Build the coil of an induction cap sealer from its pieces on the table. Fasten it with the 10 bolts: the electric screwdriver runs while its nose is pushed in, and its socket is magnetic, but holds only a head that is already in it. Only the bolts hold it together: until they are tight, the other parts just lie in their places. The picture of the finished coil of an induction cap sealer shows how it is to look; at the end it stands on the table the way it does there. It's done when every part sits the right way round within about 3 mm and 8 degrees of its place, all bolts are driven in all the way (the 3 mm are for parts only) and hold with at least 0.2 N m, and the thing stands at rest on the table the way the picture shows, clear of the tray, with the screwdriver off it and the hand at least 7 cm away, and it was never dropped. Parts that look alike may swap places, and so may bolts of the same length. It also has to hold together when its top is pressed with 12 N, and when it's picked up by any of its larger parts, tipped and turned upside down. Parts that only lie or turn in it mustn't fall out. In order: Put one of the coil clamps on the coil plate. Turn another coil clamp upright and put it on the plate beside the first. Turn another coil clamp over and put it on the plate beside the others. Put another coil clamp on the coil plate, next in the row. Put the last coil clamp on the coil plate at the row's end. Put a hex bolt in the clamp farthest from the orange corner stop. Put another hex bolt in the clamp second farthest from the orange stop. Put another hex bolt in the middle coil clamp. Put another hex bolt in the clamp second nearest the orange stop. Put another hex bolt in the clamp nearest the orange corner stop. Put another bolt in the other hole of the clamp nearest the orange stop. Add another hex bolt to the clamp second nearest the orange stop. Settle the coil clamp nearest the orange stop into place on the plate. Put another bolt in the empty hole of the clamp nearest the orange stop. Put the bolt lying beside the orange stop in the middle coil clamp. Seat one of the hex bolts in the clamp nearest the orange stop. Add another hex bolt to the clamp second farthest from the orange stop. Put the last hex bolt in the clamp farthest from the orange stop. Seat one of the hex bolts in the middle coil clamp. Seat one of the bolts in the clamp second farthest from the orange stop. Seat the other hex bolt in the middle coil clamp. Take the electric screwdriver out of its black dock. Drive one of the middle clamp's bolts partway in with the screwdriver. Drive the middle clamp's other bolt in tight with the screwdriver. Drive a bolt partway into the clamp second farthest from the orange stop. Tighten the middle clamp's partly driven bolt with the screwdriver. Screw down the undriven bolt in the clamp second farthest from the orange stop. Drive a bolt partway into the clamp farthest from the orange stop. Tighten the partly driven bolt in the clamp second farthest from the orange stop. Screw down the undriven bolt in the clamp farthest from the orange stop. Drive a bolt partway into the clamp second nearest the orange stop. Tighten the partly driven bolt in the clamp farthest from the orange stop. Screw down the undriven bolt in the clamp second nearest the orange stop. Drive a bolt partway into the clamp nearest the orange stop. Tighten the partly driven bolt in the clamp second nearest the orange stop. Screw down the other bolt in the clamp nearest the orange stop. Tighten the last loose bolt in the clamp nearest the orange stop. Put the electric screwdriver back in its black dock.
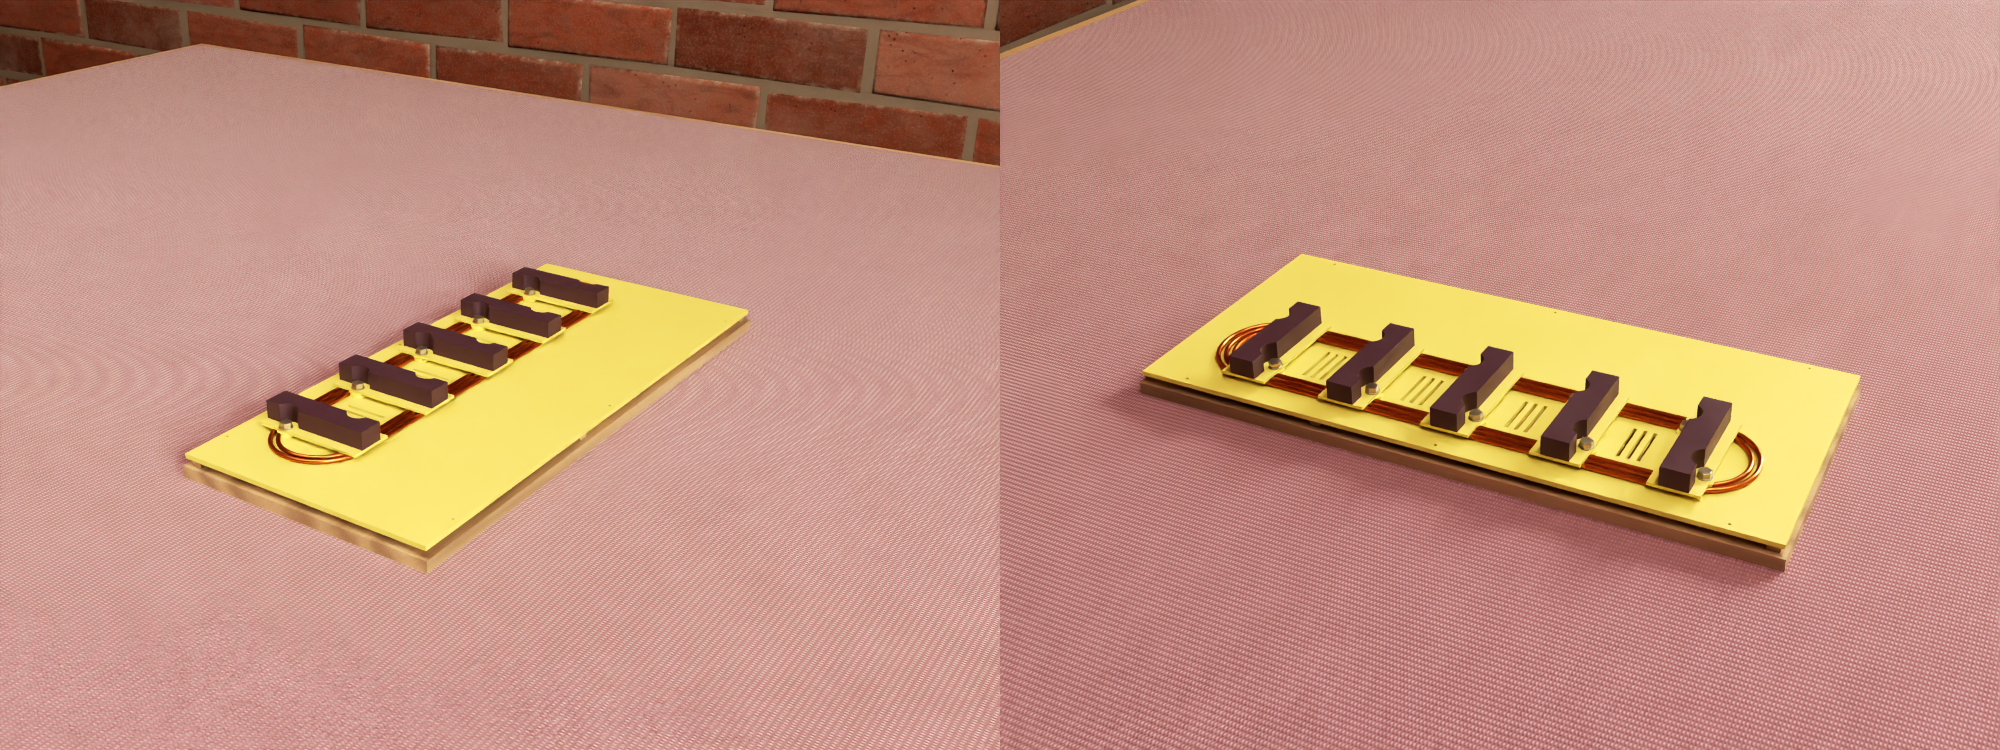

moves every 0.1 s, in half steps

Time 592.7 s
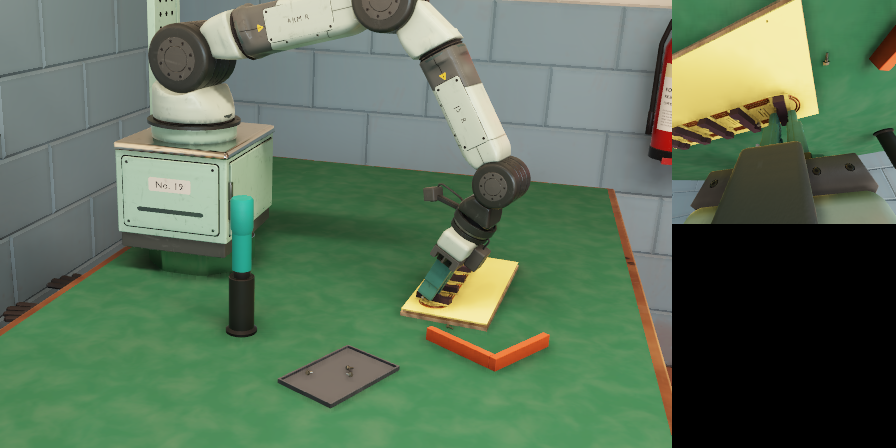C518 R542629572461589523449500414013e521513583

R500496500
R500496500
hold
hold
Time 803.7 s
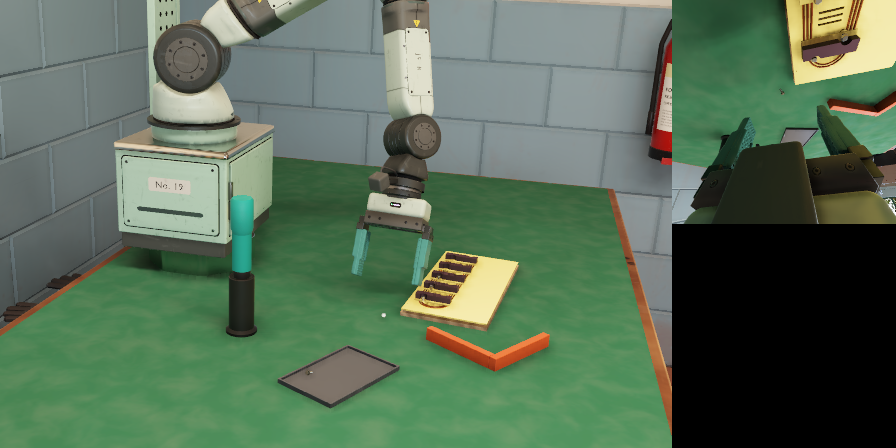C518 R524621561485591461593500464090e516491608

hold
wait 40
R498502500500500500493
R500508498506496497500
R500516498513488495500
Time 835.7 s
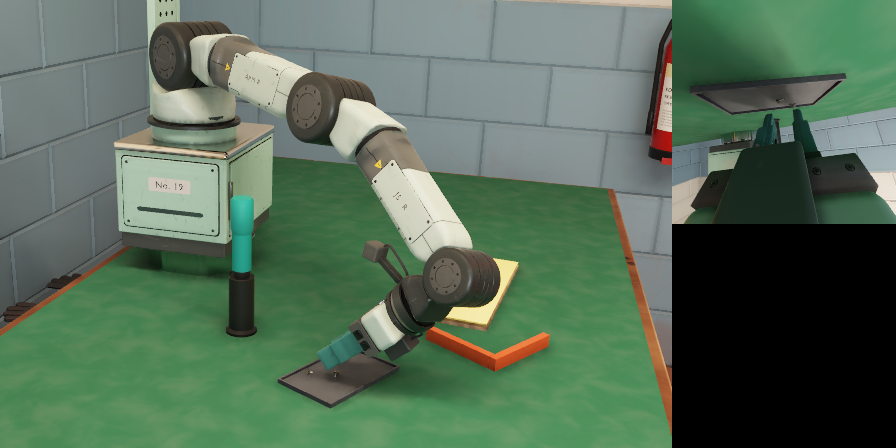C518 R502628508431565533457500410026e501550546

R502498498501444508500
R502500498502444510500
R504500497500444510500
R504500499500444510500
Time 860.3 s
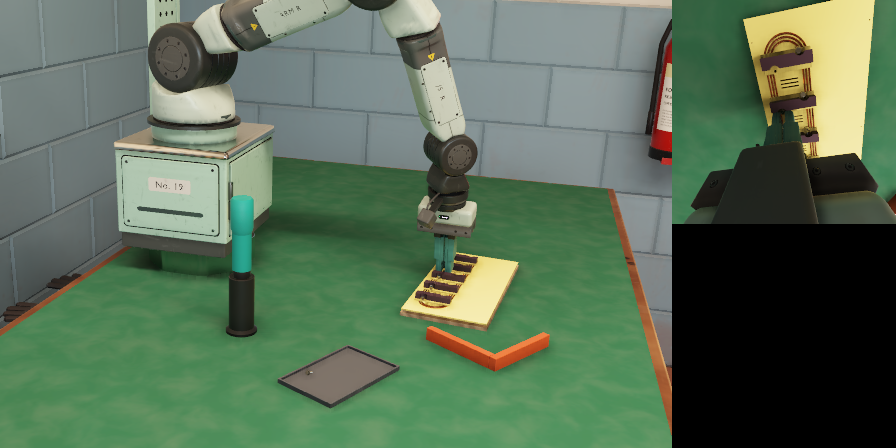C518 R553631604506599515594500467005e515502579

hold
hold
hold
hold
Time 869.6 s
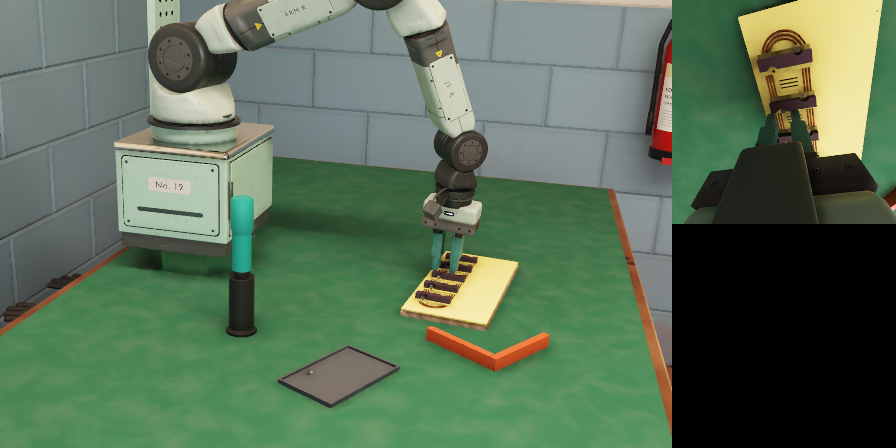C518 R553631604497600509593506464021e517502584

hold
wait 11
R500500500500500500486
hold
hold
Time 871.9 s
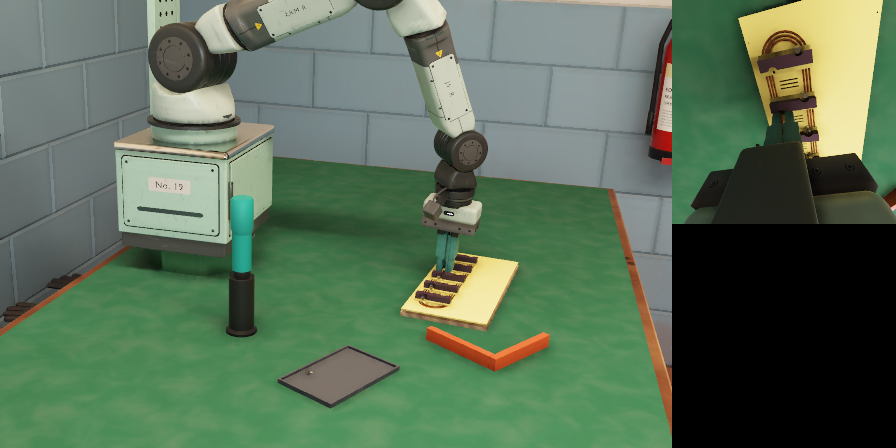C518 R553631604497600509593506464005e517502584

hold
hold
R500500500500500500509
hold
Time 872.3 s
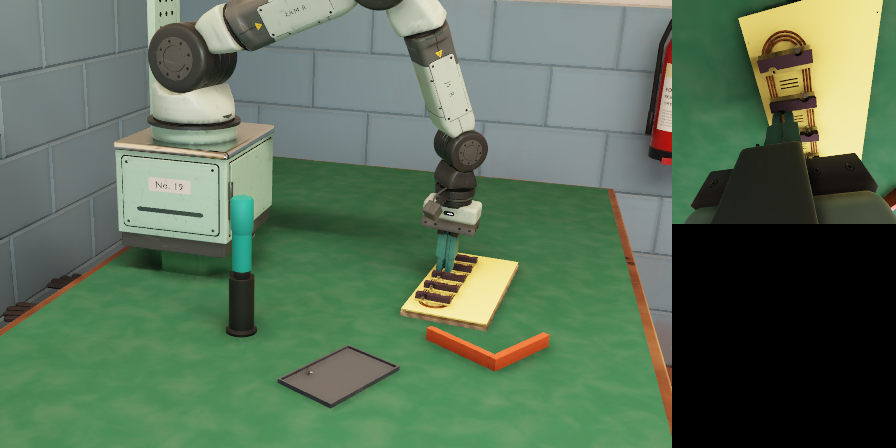C518 R553631604497600509593506464005e517502584

hold
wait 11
R500498500
hold
R500496500
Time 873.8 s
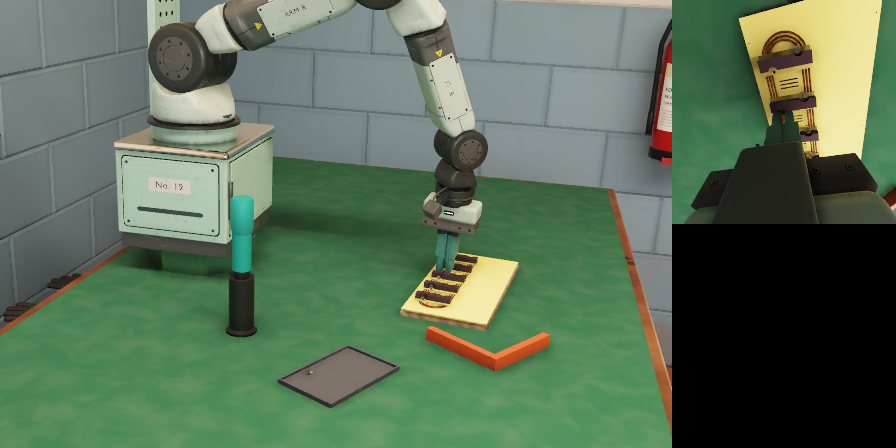C518 R553631604498600509593506464005e517502584

hold
hold
hold
hold
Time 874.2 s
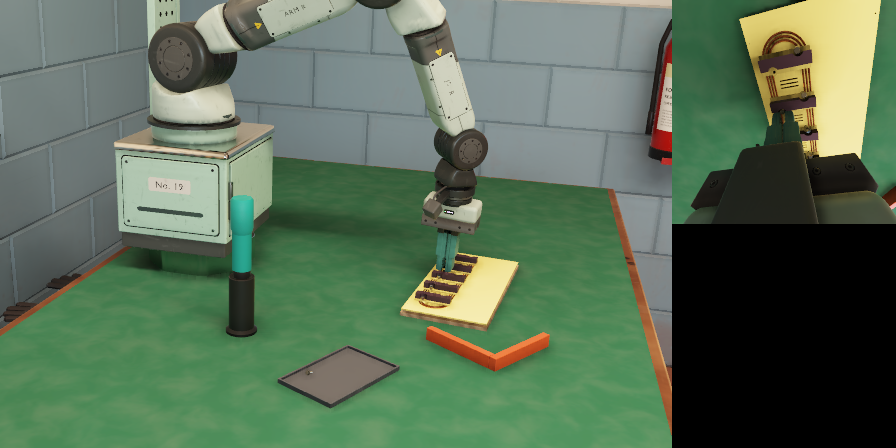C518 R553631604497600509593506464005e517502584

hold
hold
R500500500500500498500
R500500500503500495500
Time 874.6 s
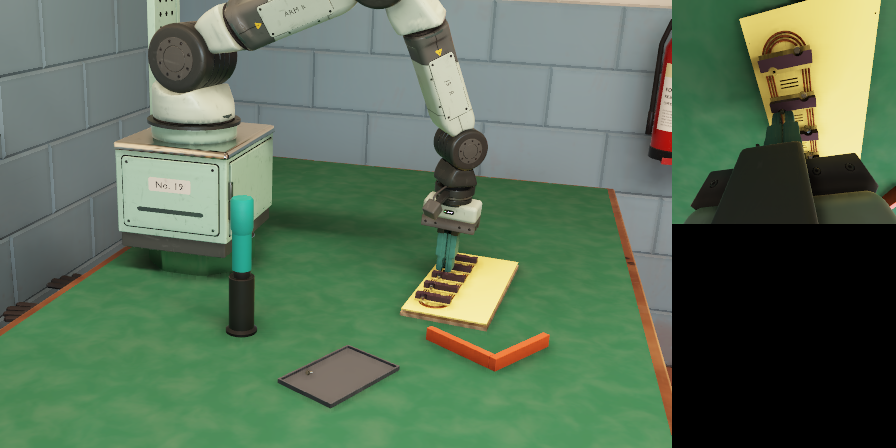C518 R553631604498600509593505464005e517501584

R500500500506500491500
R500502498508500490500
R500502500506500491500
R498502500505500493500
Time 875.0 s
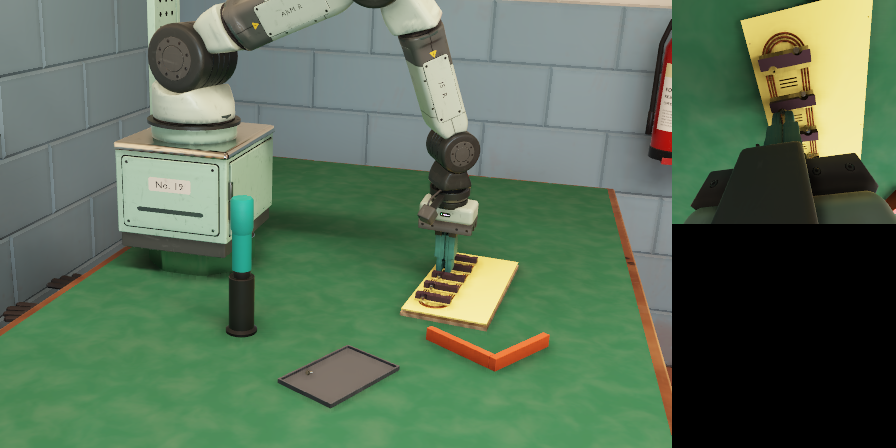C518 R553631604505599514593501465005e515501581

hold
hold
hold
hold
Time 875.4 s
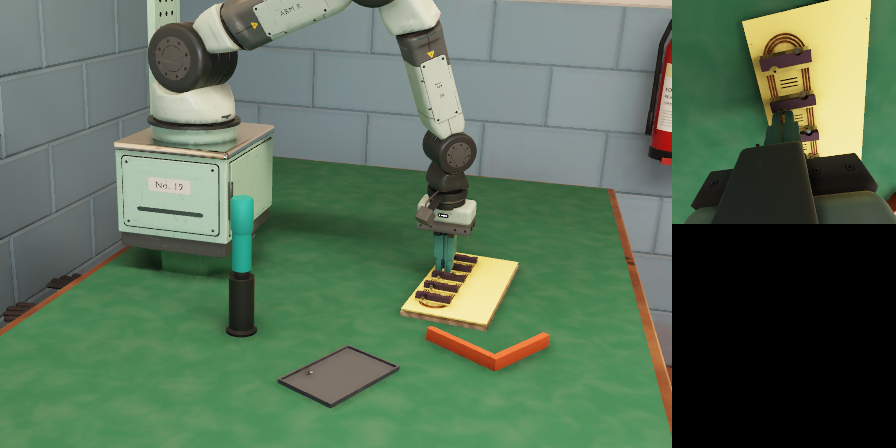C518 R553631604506599515594499465005e515501580

hold
hold
hold
hold
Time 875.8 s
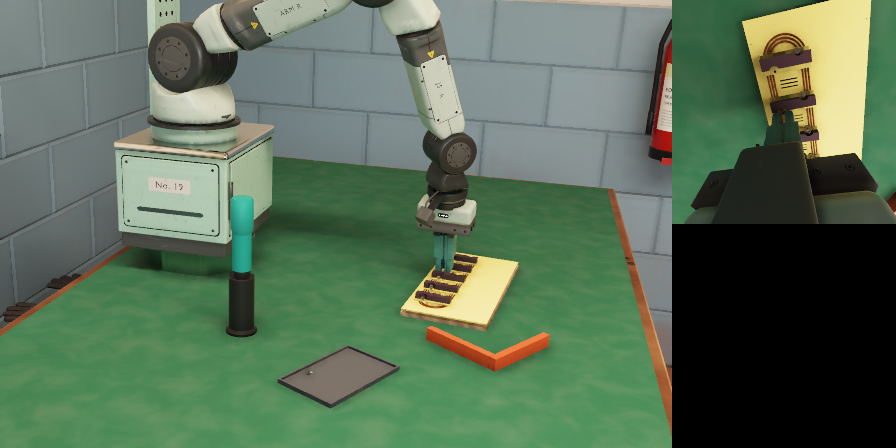C518 R553631604506599515593500465005e515501580

hold
hold
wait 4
R500504500
hold
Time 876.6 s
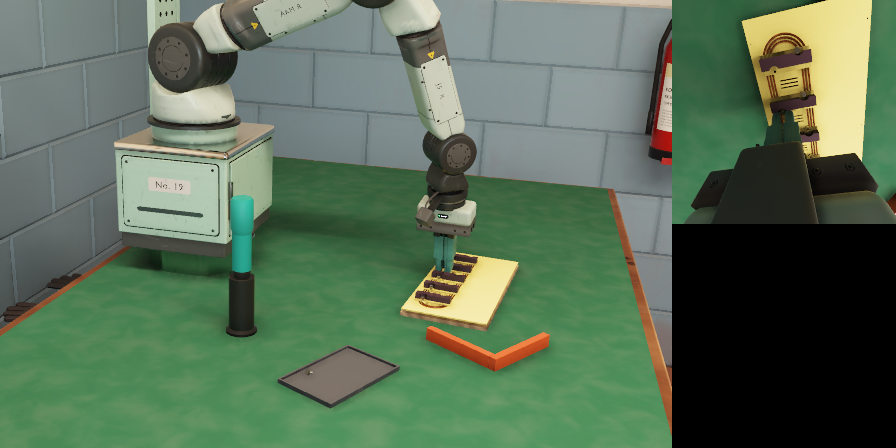C518 R553631604506599515593500465005e515501580

R500502500
hold
hold
hold
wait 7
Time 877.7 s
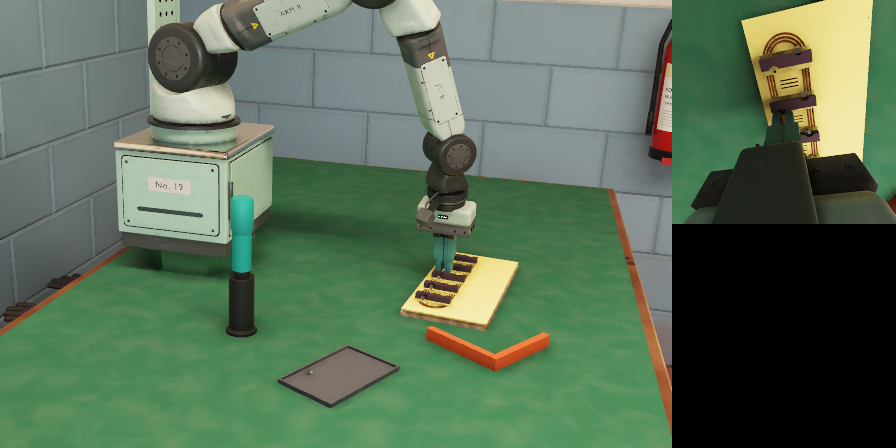C518 R553632604506599515593500465005e515501580

hold
hold
R500500500500500500516
hold
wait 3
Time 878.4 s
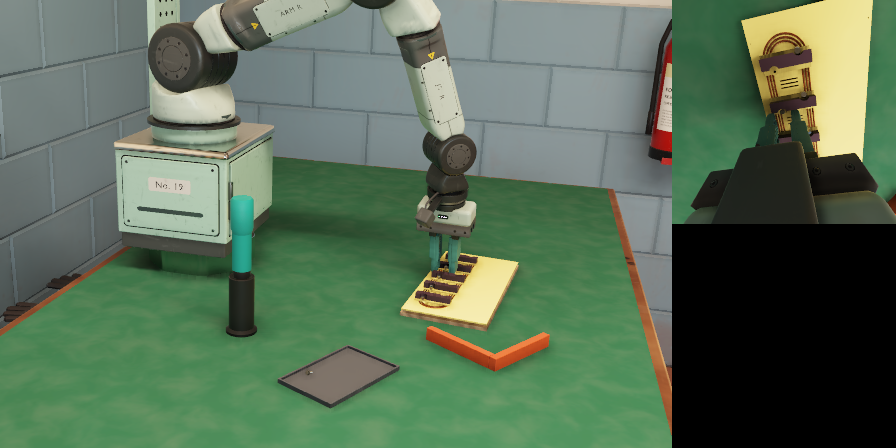C518 R553632604506599515594500465021e515501580

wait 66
R500490498
R495480493
R484472470500496500500
R472470446498492500504
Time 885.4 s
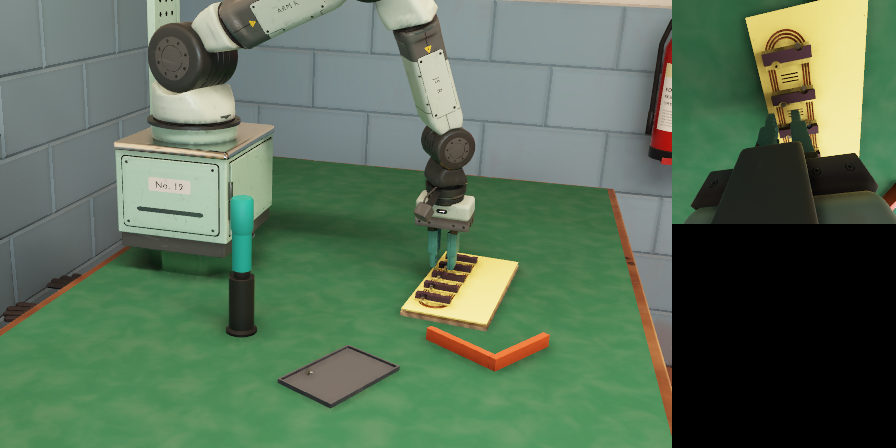C518 R552628601506599515594499466021e512498578

R460474426498482500500
R454482415496472503503
R448486408496468503500
R449490412496466501505
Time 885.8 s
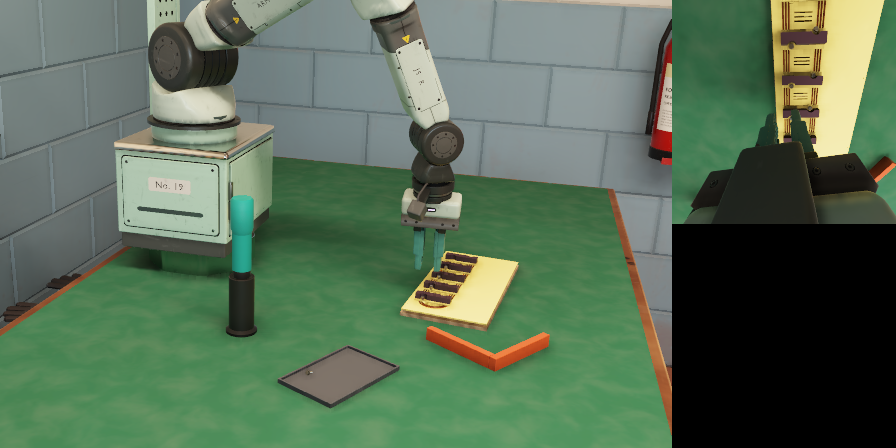C518 R542623584502599513599500483021e501495564

R449496410496464501500
R449500412494462501504
R447500410494462499500
R447498414496464499500
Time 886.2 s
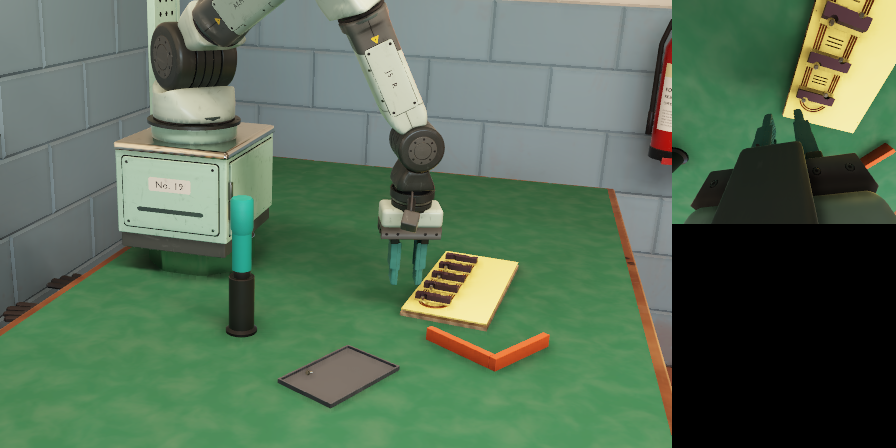C518 R530623564500600509599499512028e489494552

R447498414496464501500
R447500412494464499500
R447504412496464499500
R447506412496464499505
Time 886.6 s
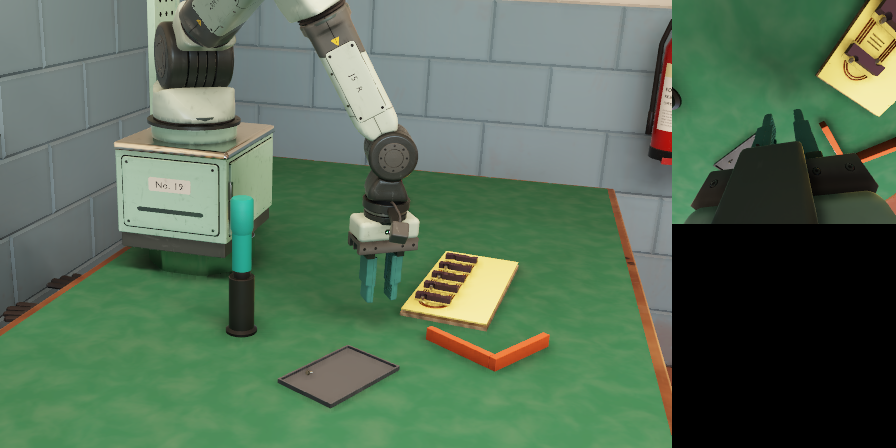C518 R520622547498600506594500535028e475496543

R448506408496462499500
R450504406495462497500
R448506406495464497497
R450510408495466497500
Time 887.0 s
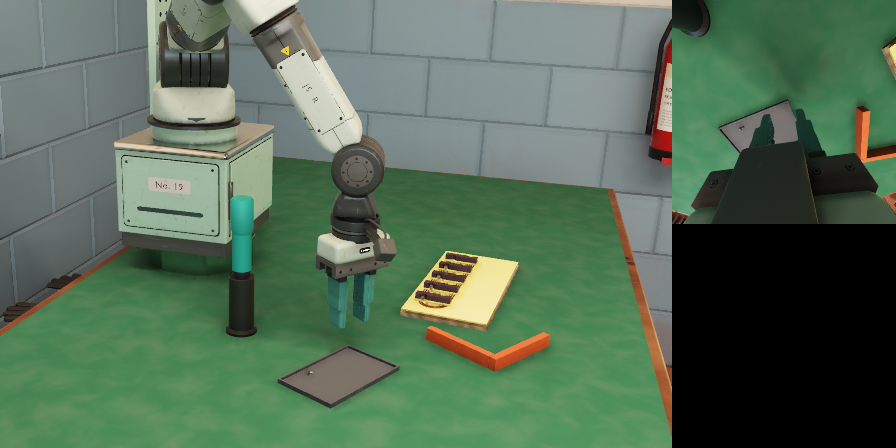C518 R507624524499600502578500562033e460500535

R453516413498470498500
R457524421498478498500
R469532445498488498500
R484534470
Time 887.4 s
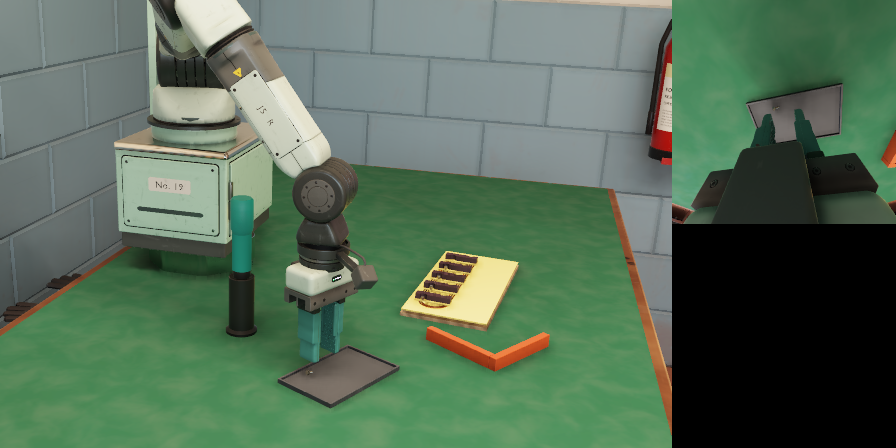C518 R498629508500600500566500575030e450508529

R494528487498498500500
R499516496
R500508500500500500500
R500502500
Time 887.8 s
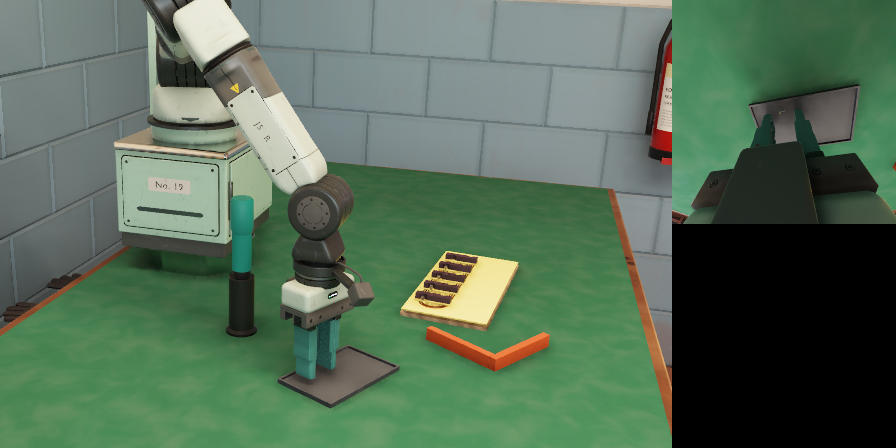C518 R497633506500600500566500575030e450511528

hold
hold
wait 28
R500500500500500500493
R498502500
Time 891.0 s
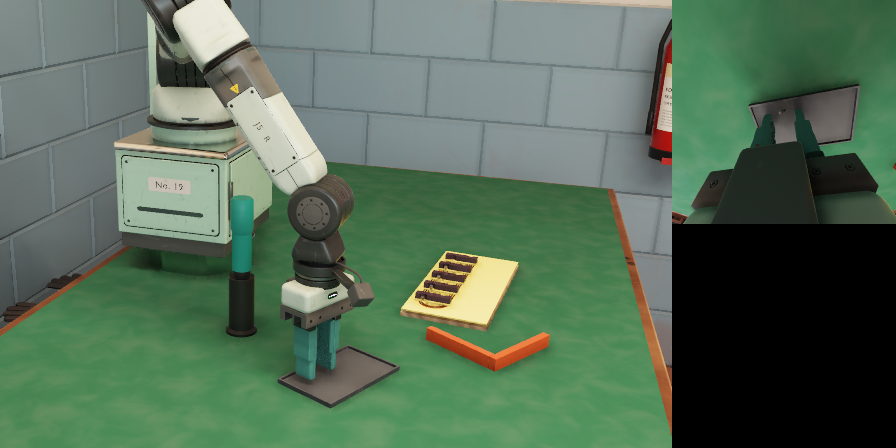C518 R497633506500600500566500575027e450511528

R498504500
R498504500500500500496
hold
R500504500
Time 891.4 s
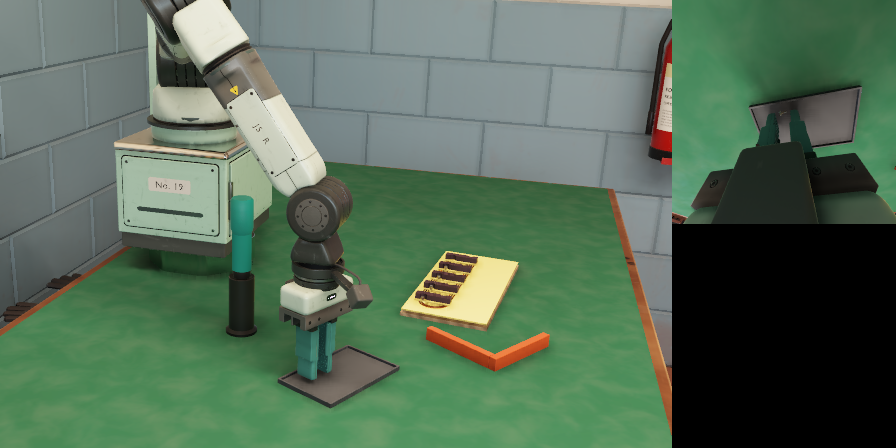C518 R497634506500600500566500575019e450512528

R500506500
R502506500
R502506500
hold
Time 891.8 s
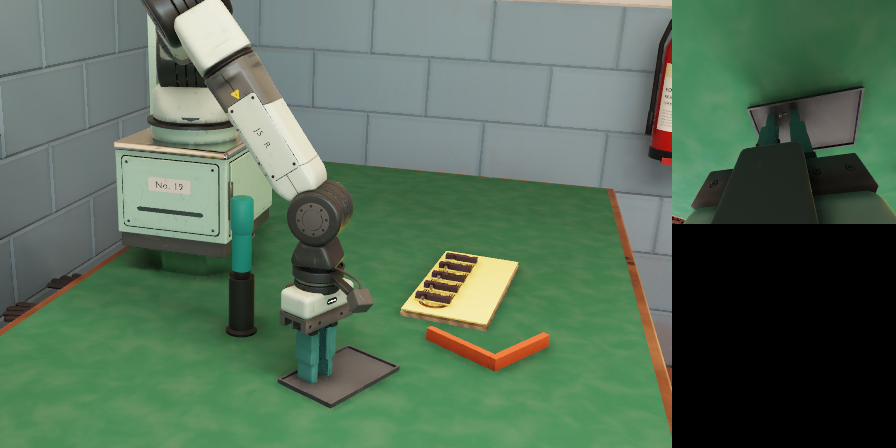C518 R497635506500600500566500575019e451513528

hold
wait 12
R500500500500500500497
hold
R500500500500500500497
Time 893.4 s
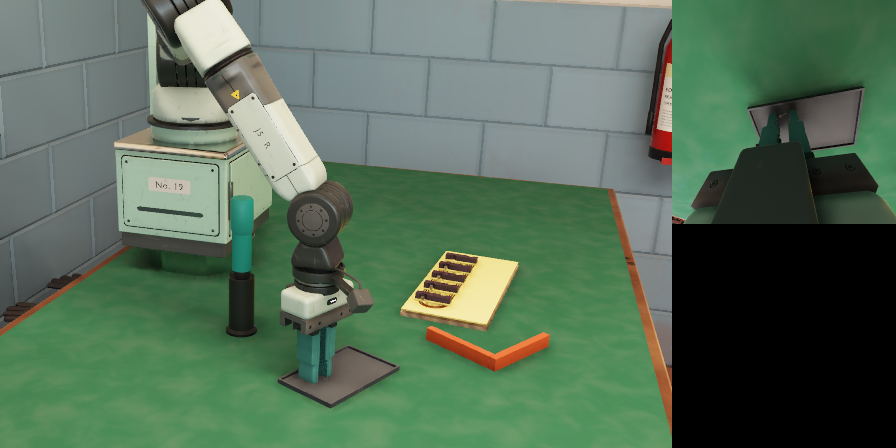C518 R497635506500600500566500575013e451513528

hold
R500500500500500500497
hold
R500500500500500500497
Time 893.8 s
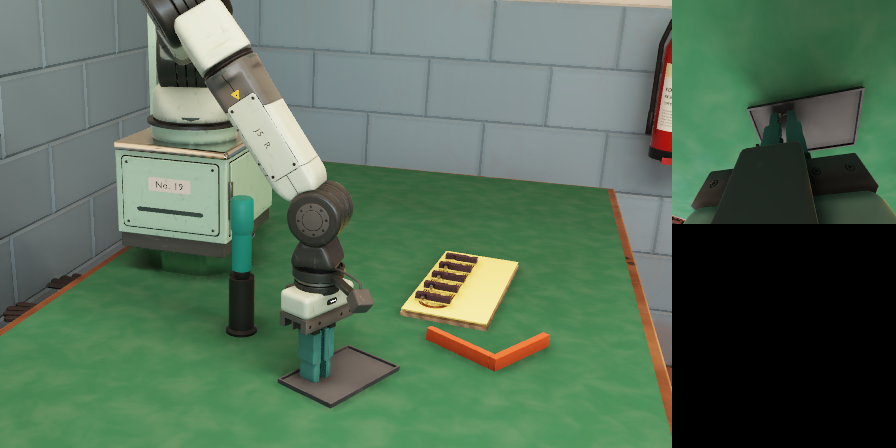C518 R497635506500600500566500575011e451513528

hold
R500498500
R500494500
R500490500
R498486500
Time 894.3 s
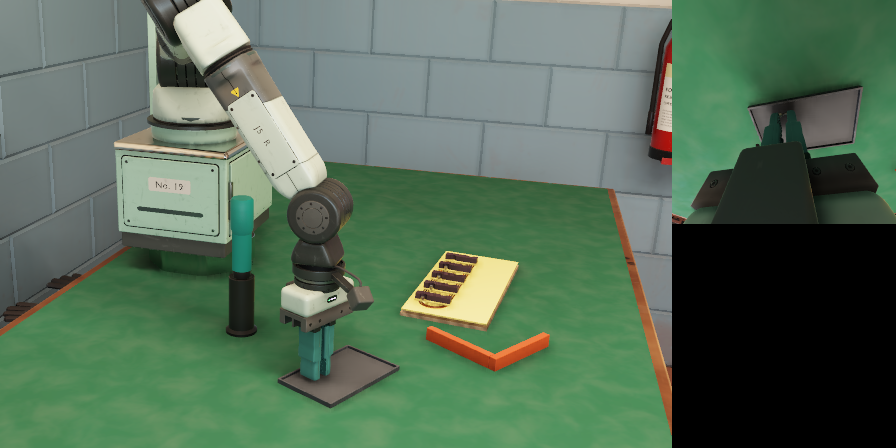C518 R497634506500600500566500575011e451512528

R498488500
R498492500
hold
R500500500
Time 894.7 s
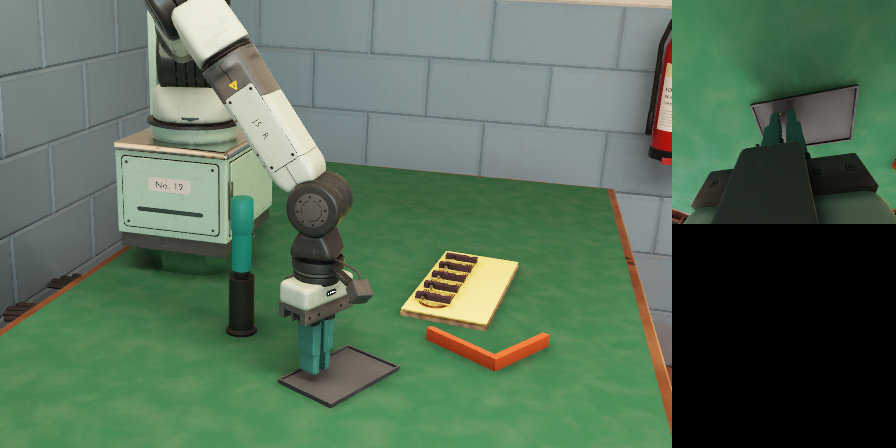C518 R497632506500600500566500575011e450510528

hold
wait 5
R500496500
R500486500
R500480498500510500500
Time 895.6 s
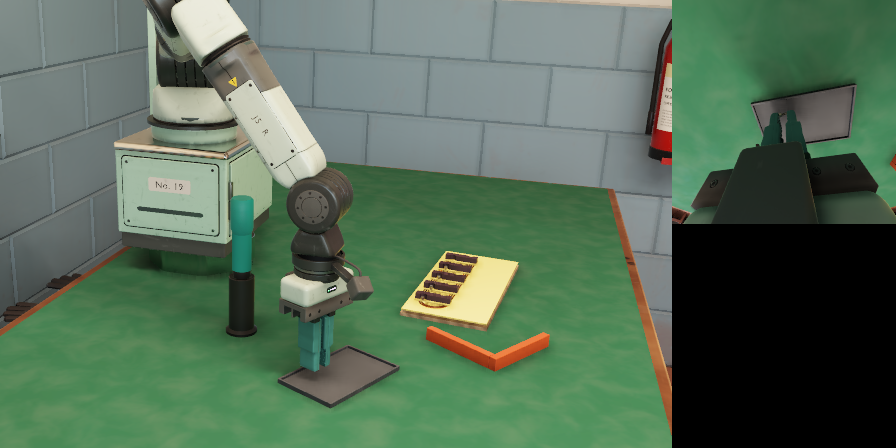C518 R497630507500600500566500575011e450510529

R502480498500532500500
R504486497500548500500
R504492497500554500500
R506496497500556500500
